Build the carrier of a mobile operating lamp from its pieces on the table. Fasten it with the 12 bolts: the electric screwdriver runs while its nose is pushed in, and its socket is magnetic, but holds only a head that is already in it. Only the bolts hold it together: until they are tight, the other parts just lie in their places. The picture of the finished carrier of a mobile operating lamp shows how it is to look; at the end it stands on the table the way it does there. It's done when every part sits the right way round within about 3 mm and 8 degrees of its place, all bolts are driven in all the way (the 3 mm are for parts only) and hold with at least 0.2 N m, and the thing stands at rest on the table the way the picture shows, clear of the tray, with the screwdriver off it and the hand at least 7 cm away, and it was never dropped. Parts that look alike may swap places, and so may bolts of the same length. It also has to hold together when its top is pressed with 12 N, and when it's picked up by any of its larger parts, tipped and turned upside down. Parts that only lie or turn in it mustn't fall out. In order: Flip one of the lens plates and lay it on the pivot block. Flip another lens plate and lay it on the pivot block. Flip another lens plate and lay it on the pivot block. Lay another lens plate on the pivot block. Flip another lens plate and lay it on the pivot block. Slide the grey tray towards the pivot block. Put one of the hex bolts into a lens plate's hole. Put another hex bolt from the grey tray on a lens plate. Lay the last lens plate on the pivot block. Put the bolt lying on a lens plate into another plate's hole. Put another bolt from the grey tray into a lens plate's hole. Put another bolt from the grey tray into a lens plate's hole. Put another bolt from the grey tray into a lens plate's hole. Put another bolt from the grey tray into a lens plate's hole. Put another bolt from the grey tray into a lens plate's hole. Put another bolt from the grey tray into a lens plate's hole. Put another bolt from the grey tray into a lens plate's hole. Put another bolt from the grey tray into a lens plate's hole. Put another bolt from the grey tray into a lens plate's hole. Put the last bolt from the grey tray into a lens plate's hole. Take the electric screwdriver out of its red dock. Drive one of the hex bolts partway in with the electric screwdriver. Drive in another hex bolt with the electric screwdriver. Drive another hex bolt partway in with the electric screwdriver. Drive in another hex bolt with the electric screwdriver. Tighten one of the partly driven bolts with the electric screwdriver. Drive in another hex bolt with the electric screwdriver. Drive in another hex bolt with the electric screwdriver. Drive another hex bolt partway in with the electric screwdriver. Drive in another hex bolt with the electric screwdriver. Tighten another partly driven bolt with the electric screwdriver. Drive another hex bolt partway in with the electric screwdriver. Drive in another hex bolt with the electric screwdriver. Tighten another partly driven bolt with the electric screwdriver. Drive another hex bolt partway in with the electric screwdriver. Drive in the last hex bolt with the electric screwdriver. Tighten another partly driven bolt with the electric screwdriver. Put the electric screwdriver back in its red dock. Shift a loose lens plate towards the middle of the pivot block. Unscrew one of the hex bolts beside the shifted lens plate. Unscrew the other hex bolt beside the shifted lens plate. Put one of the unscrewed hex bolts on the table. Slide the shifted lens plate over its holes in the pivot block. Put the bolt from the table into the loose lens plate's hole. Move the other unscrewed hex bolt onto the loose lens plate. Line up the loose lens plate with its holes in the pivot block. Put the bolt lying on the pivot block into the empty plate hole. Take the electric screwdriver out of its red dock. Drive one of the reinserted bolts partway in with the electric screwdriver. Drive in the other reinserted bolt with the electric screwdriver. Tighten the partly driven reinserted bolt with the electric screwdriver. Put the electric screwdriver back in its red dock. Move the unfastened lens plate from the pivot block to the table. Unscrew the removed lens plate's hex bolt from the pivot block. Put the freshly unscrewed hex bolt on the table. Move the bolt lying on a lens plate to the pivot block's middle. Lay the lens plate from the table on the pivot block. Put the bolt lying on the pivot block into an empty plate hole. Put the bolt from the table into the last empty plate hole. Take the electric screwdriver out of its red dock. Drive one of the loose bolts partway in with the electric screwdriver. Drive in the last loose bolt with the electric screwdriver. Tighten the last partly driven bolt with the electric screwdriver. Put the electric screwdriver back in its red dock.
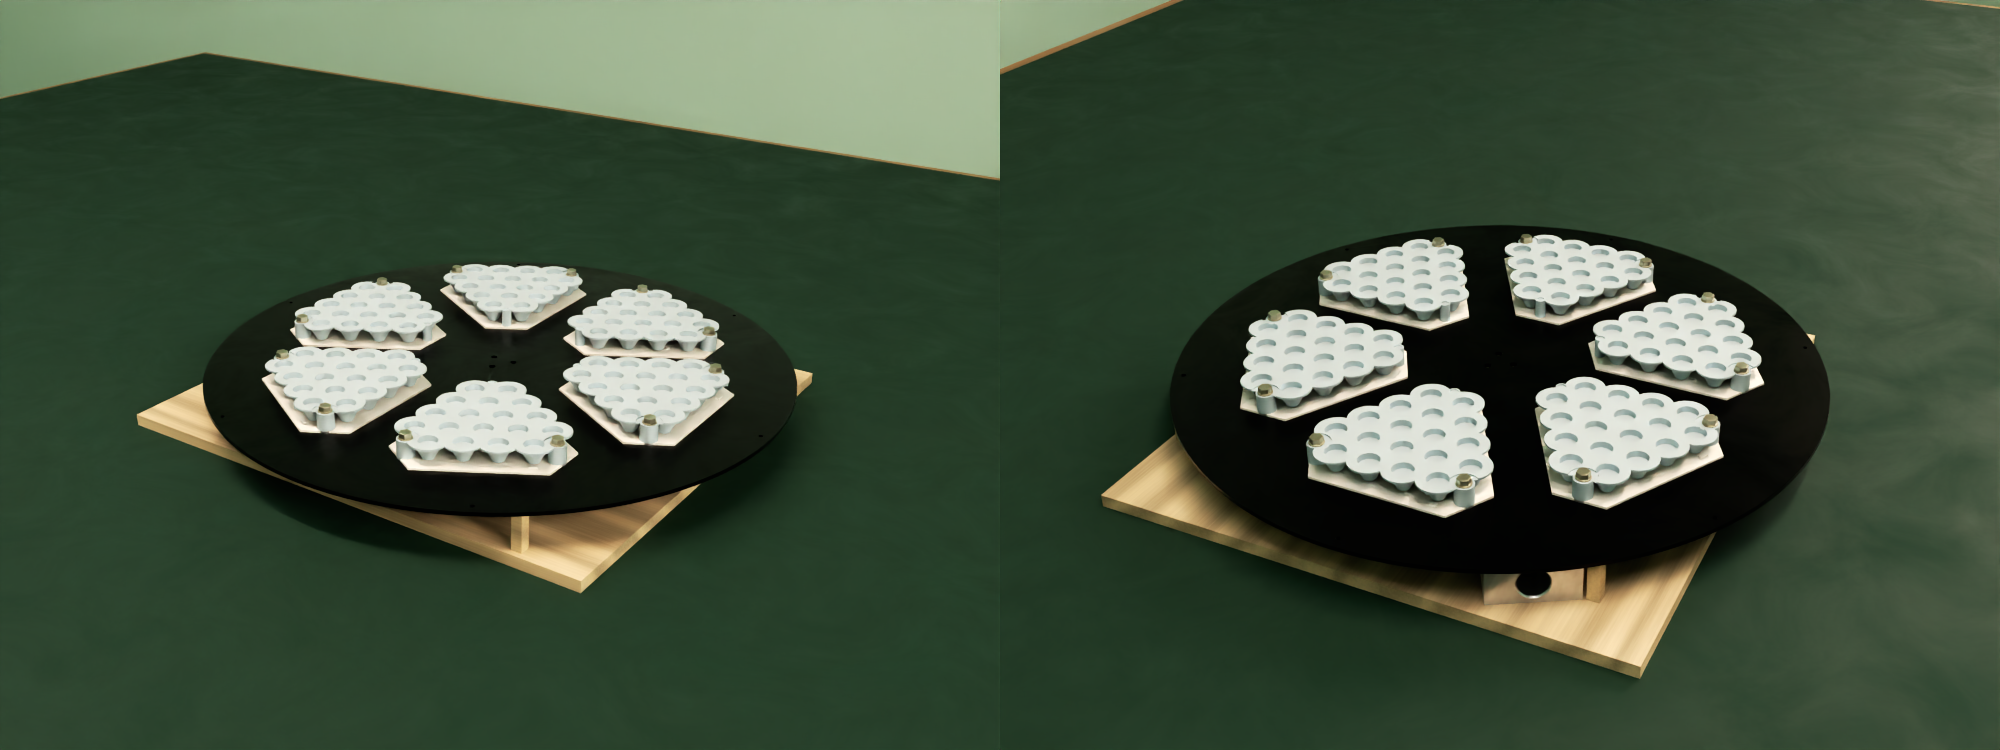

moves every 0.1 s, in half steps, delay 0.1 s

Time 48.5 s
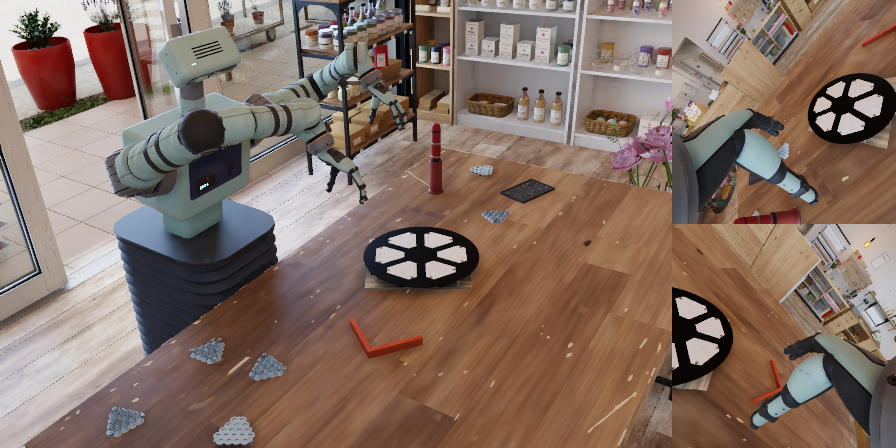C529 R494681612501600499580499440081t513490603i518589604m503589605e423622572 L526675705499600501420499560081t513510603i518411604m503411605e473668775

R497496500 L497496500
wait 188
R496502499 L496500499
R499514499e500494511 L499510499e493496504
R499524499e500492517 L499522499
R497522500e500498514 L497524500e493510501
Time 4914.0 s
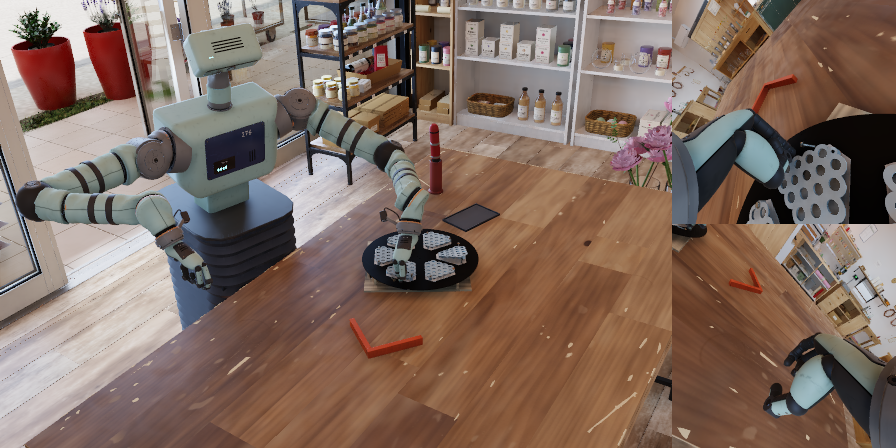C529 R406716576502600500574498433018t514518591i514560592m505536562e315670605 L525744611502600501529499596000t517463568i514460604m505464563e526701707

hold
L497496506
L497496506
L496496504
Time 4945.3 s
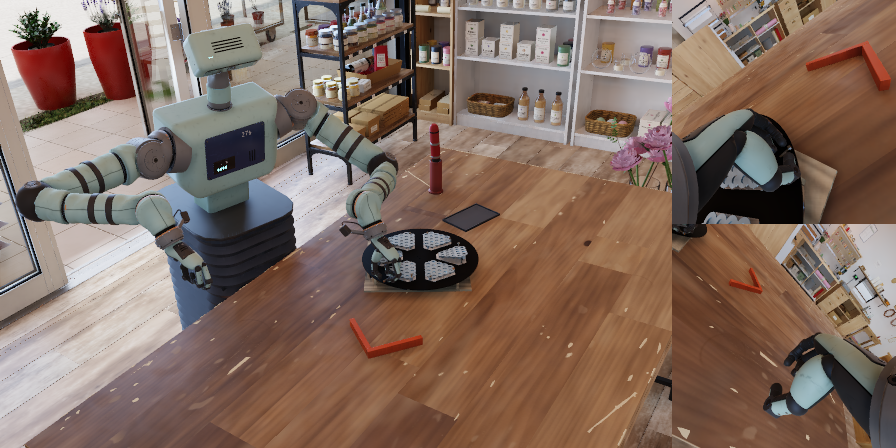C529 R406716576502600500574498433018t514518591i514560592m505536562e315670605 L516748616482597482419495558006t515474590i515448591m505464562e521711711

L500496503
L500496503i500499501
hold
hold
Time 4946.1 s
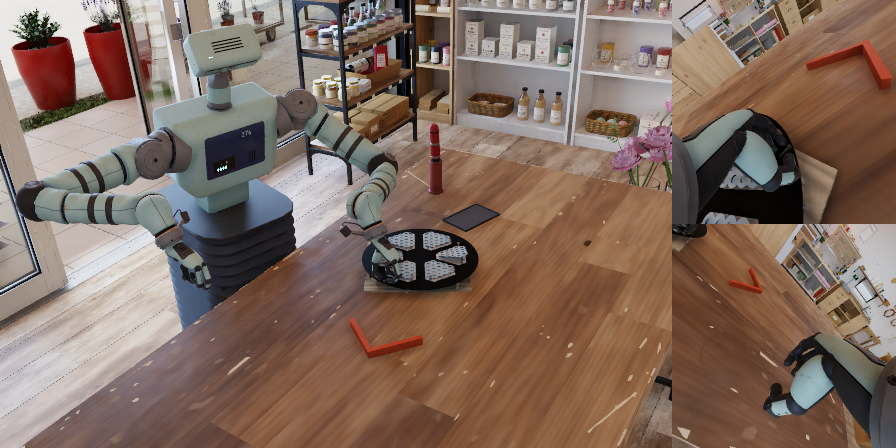C529 R406716576502600500574498433018t514518591i514560592m505536562e315670605 L516748616482597482419496558006t515474590i515447592m505464562e521712711

L499502504t500498500i500502500
L497504503i500502499
Lt500496499i500504499m500500499
L500502503t501494498i501505498m500500497
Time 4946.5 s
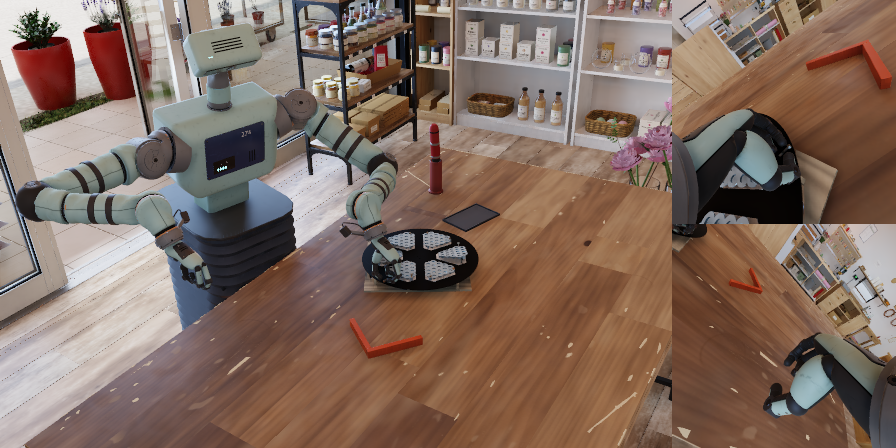C529 R406716577502600500574498433018t514518591i514560592m505536562e315670605 L516748616482597482419496558004t515473590i515449591m505464562e521712711

hold
Li500504499m500500497
Lt500498499i500503500m500500497
Lt500498500
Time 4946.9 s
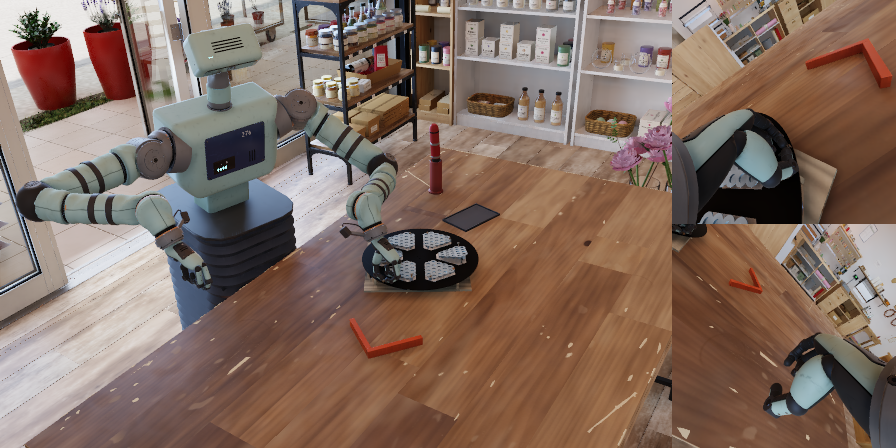C529 R406716576502600500574498433018t514518591i514560592m505536562e315670605 L516749616482597482419496558000t515467588i516454589m505464558e521712711

Lt500498500i500502500m500500497
Lt500500501i500500501
Lt500499501i500501501m500499499
Lt500499500
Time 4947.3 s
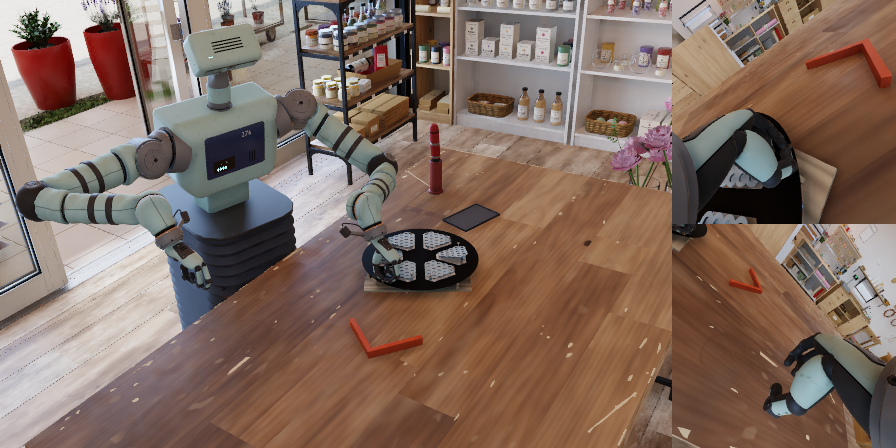C529 R406716577502600500574498433018t514518591i514560592m505536562e315670605 L516748616482597482419496558000t515467589i516455589m505464555e521712711

Lm500499501
Lt500498500i500502500
hold
hold
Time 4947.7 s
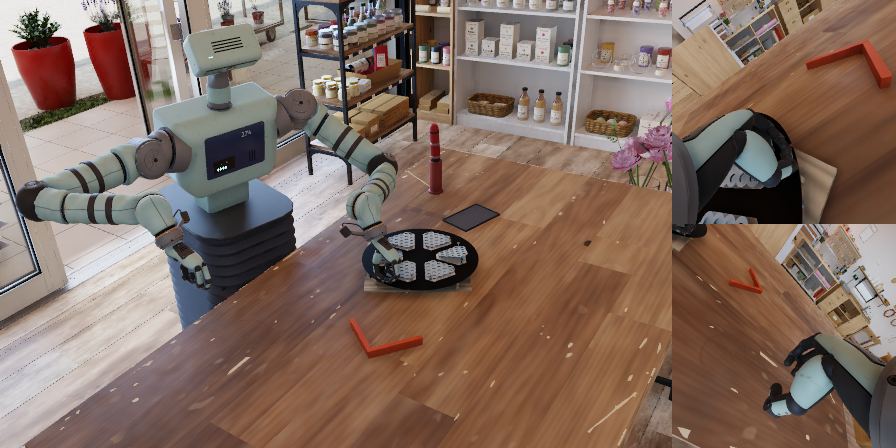C529 R406716577502600500574498433018t514518591i514560592m505536562e315670605 L516748616482597482419496558000t515467589i516455590m505463556e521712711

Lt500498499
hold
hold
hold
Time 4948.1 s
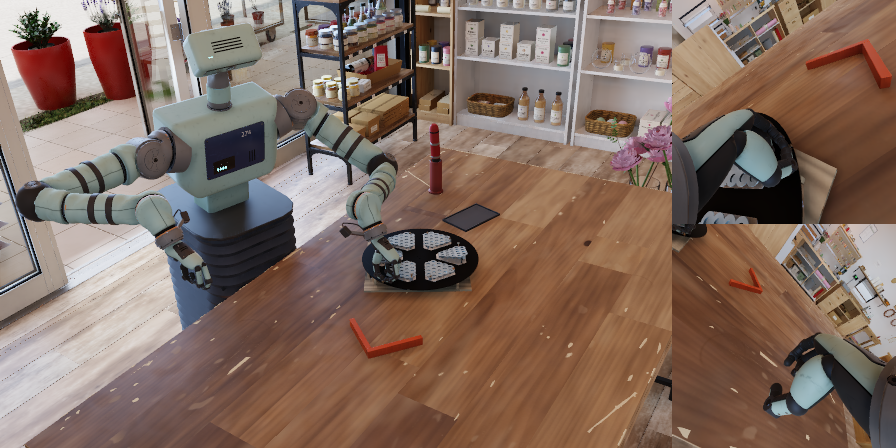C529 R406716577502600500574498433018t514518591i514560592m505536562e315670605 L516748616482597482419496558000t515466589i516455590m505463556e521712711

hold
hold
hold
hold
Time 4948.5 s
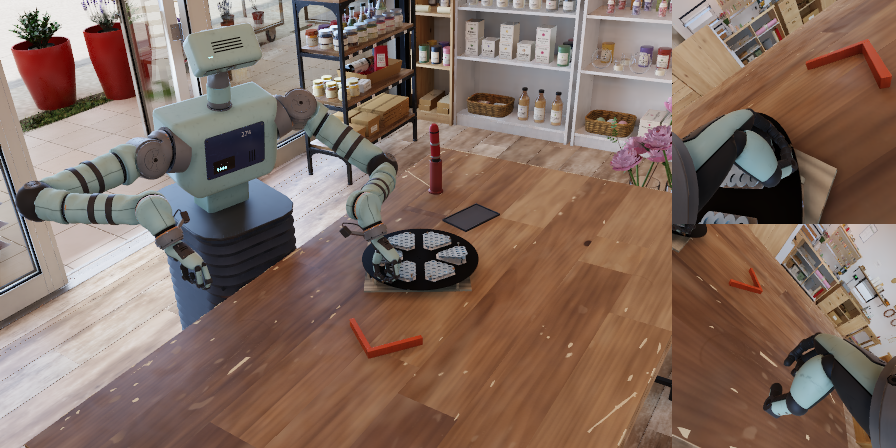C529 R406716577502600500574498433018t514518591i514560592m505536562e315670605 L516748616482597482419496558000t515466589i516455590m505463556e521712711

hold
hold
hold
hold
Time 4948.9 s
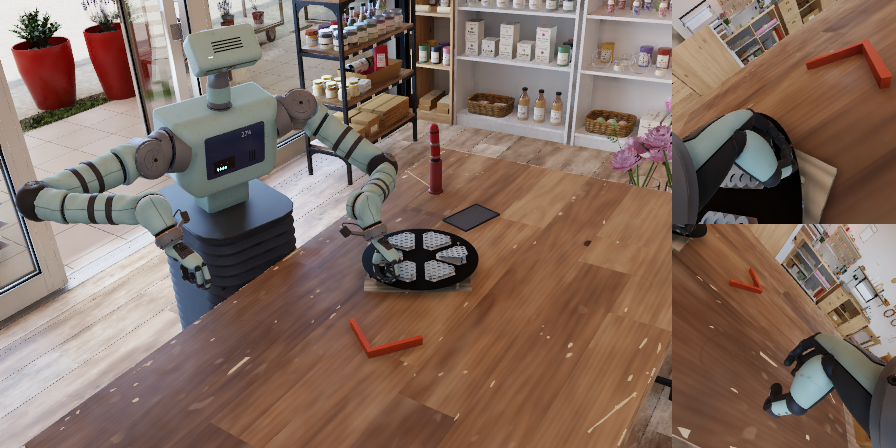C529 R406716577502600500574498433018t514518591i514560592m505536562e315670605 L516748616482597482419496558000t515466589i516455590m505463556e521712711

hold
hold
hold
hold
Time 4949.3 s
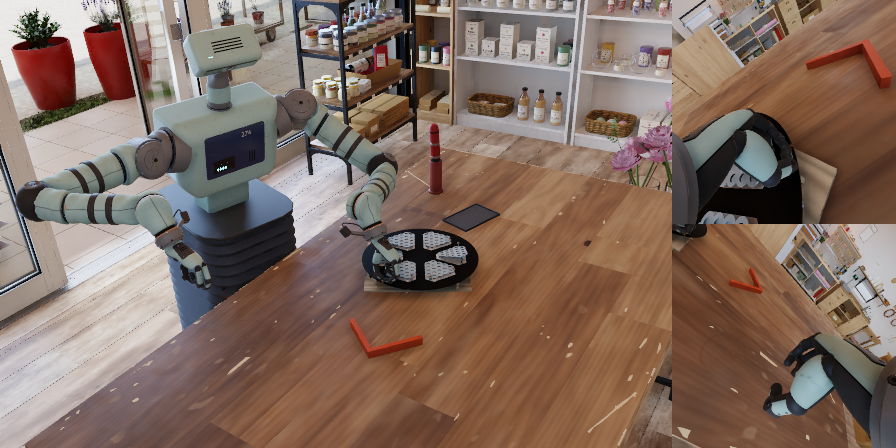C529 R406716577502600500574498433018t514518591i514560592m505536562e315670605 L516748616482597482419496558000t515466589i516455590m505463556e521712711

hold
hold
hold
hold
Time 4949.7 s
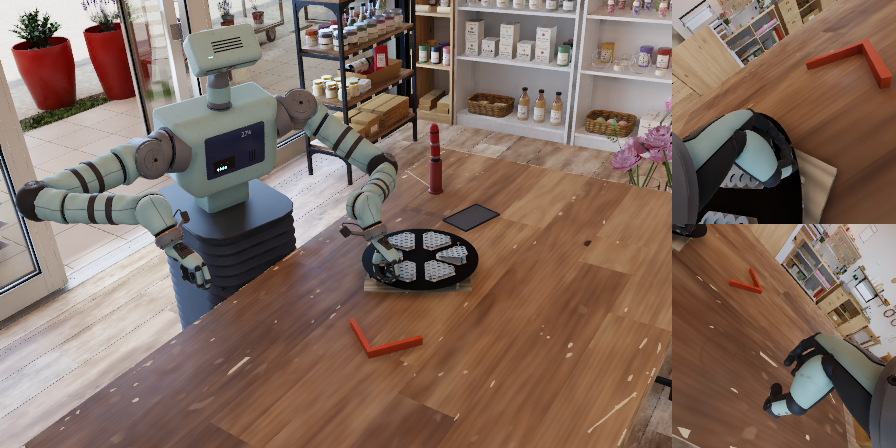C529 R406716577502600500574498433018t514518591i514560592m505536562e315670605 L516748616482597482419496558000t515466589i516455590m505463556e521712711

hold
Lt500498500
hold
hold
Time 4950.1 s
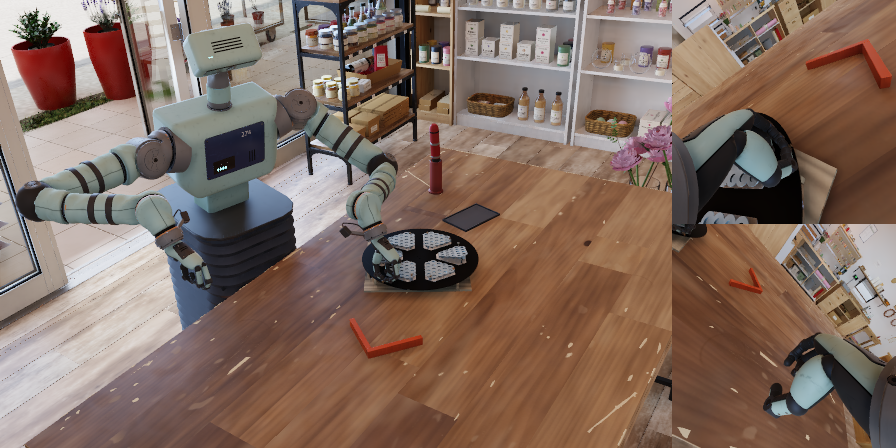C529 R406716577502600500574498433018t514518591i514560592m505536562e315670605 L516748616482597482419496558000t515466589i516455590m505463556e521712711

hold
hold
hold
hold
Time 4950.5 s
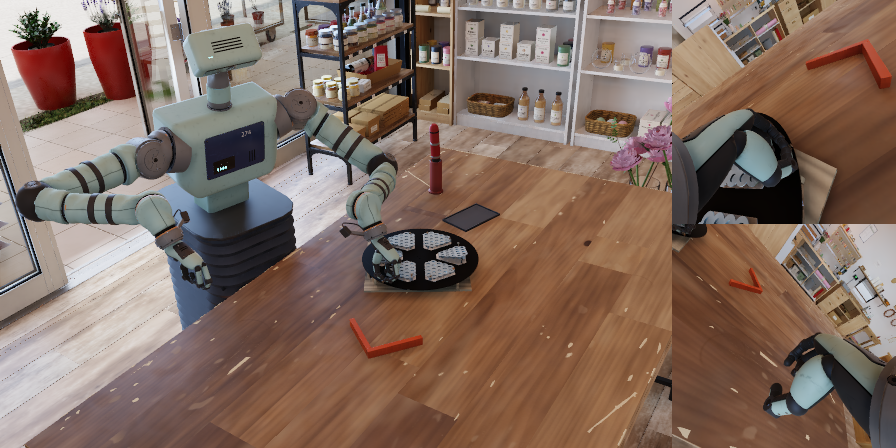C529 R406716577502600500574498433018t514518591i514560592m505536562e315670605 L516748616482597482419496558000t515466589i516455590m505463556e521712711

hold
hold
hold
hold
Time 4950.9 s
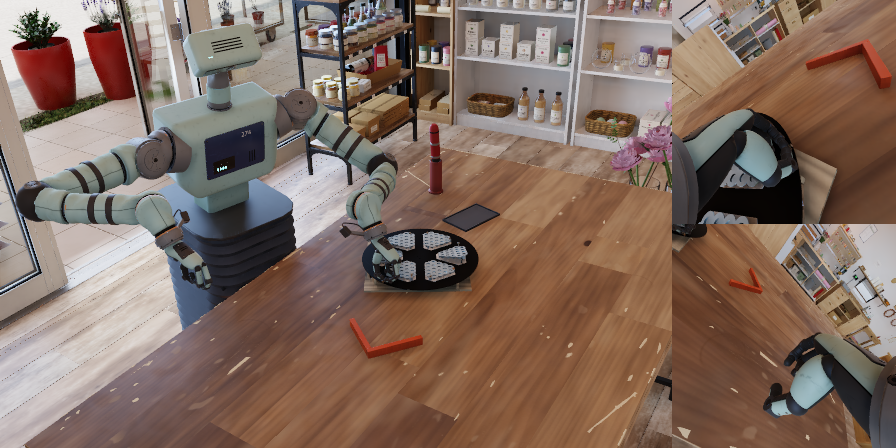C529 R406716577502600500574498433018t514518591i514560592m505536562e315670605 L516748616482597482419496558000t515466589i516455590m505463556e521712711

hold
hold
L500498500
L500492500m500500499
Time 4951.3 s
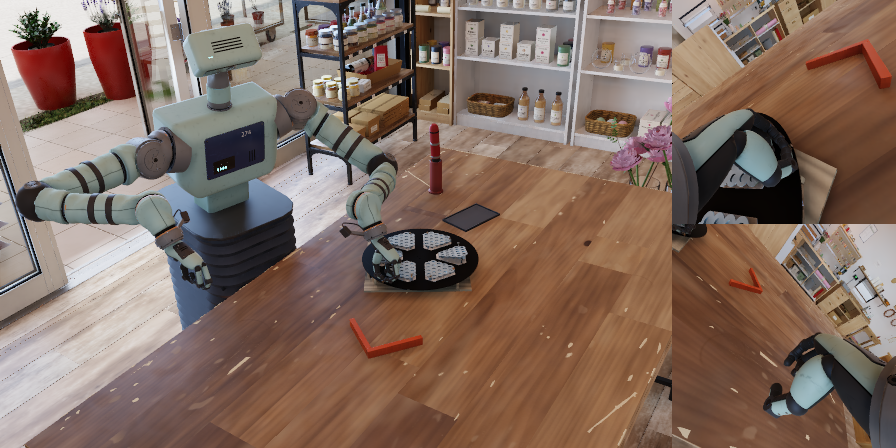C529 R406716577502600500574498433018t514518591i514560592m505536562e315670605 L516748616482597482419496558000t515466589i516455590m505463556e521712711

L499486501
L499482501500504500500
L496484501499510499500
L492490500499514499500m500500501
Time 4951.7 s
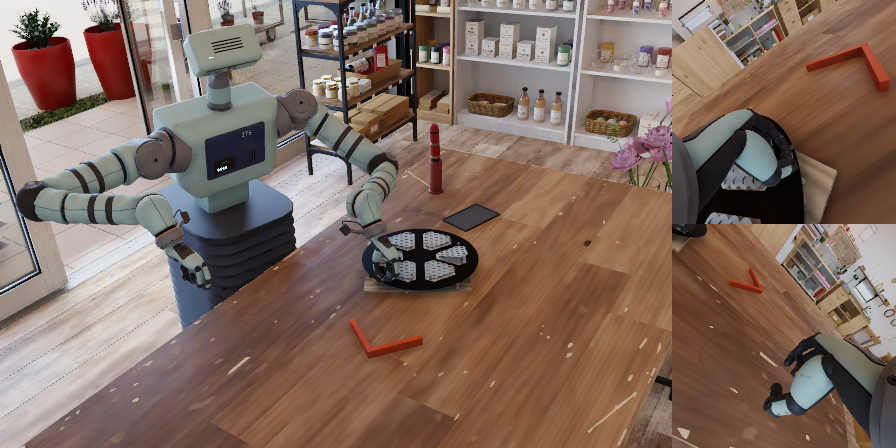C529 R406716576502600500574498433018t514518591i514560592m505536562e315670605 L516746615482597483420496560000t515466590i516455591m505463555e521711711

L489494500500520500500
L487496498501524501500
L487496498500524500500t499499499m500500501
L486496500499524501500
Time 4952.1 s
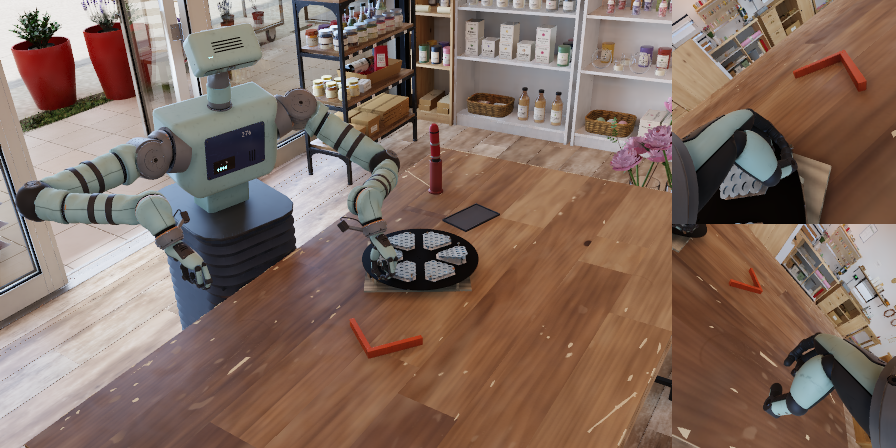C529 R406716576502600500574498433018t514518591i514560592m505536562e315670605 L513745614479597486431496572000t515466590i516455591m505463556e523709711

L487498501499526501500t500499500
L489498500500526500500m500500501
L489496500500524500500
L489496500500524500500
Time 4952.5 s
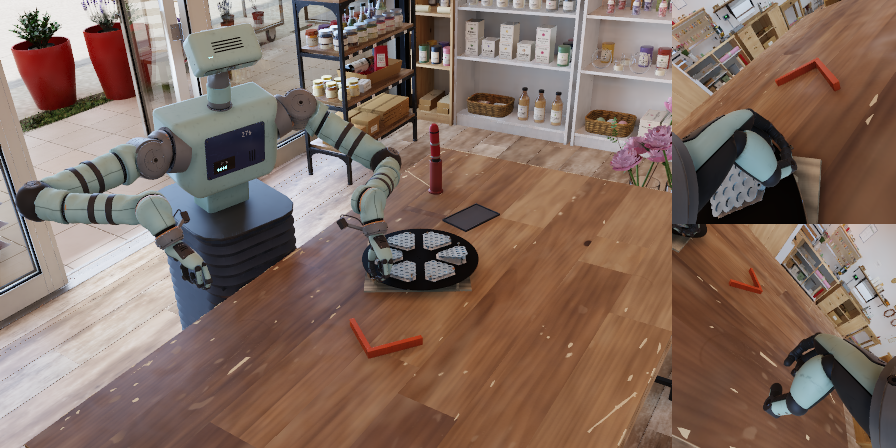C529 R406716577502600500574498433018t514518591i514560592m505536562e315670605 L510745614477597490446496584000t515466590i516455591m505463556e524708712

L489498500500524500500
L487498498499524501500
L486498500499524501500
L486498500500524500500
